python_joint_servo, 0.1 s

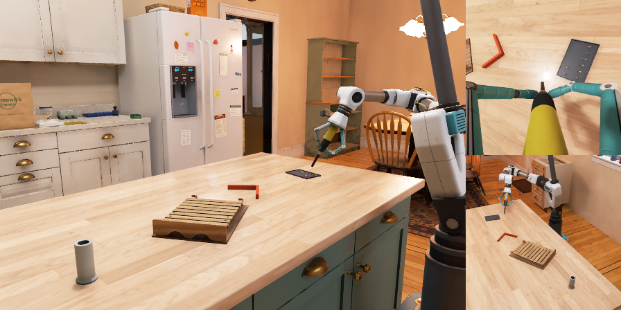R joints 121 59 -95 116 -84 67 -11, 574 -108 124, 33 34 -88, -30 -85 -44, 20, tips 0 -17 166, 15 8 166, -14 8 166. Torso joints 170. Base. Camera -233 1284 446, 68 -71 -20, -72 -69 -1
arm.servo_j([2.108, 1.038, -1.661, 2.025, -1.470, 1.167, -0.184])
arm.gripper.move(0.020)
arm.move_thumb(0.000, -0.017, 0.166)
arm.move_index(0.015, 0.008, 0.166)
arm.move_middle(-0.014, 0.008, 0.166)
torso.move(0.170)
base.move(0.000, 0.000, 0.000)

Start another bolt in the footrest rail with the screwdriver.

arm.servo_j([1.965, 1.216, -1.634, 1.924, -1.345, 1.011, -0.590])
arm.gripper.move(0.005)
arm.move_thumb(0.000, 0.003, 0.154)
arm.move_index(-0.011, -0.010, 0.143)
arm.move_middle(0.006, -0.005, 0.151)
